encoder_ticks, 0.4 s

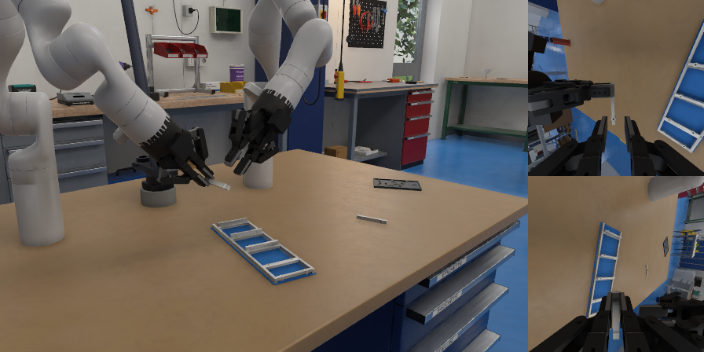R joints -25 28 -32 122 -49 42 37, 402 -121 186, 0 71 -71, 0 71 71, 9. L joints 40 29 21 108 -72 54 30, 440 -57 213, 0 -69 -72, 3 72 -69, 24. Camera 1093 -584 408, -71 65 -26, 67 74 1
1758,2370,1686,3439,1491,2527,2467,9,2500,2372,2293,3276,1232,2659,2392,24

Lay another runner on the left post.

1756,2371,1686,3439,1491,2527,2469,0,2502,2398,2275,3277,1189,2645,2403,24
